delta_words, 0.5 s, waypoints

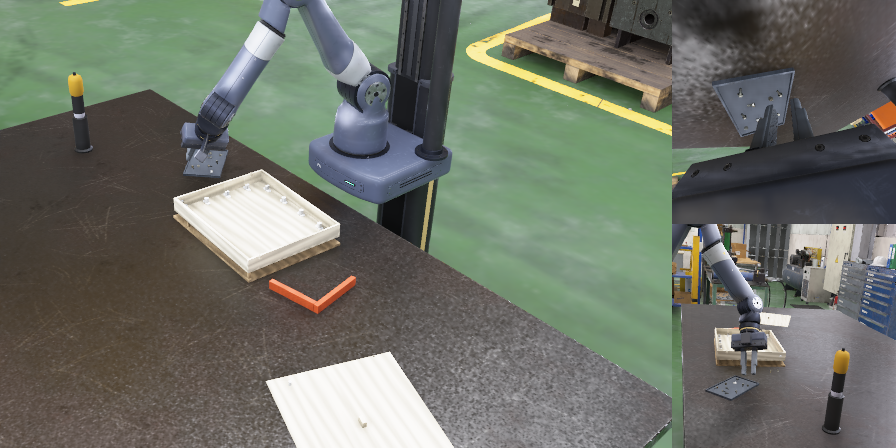R -309 1014 1894, -34 81 47, -93 -21 -31, 20. Base. Camera 1062, 3 54 84, 100 -5 0

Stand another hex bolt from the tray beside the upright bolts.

R right 3 down 10 away 64 tipaway 26 ccw 20 tipleft 2 B500500500
